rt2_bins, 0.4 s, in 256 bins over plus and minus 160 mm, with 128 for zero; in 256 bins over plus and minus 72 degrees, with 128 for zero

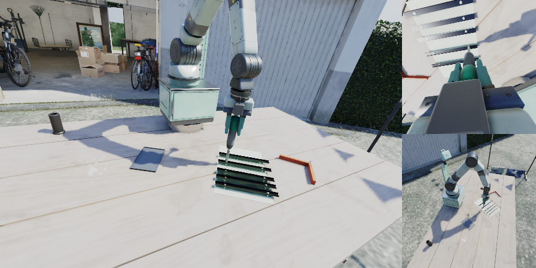R 390 19 163, 0 1 -100, -56 -83 -1, 34. Camera 861 -373 451, -77 43 -47, 43 90 11

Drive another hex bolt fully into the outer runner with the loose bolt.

0 129 129 129 127 129 128 254
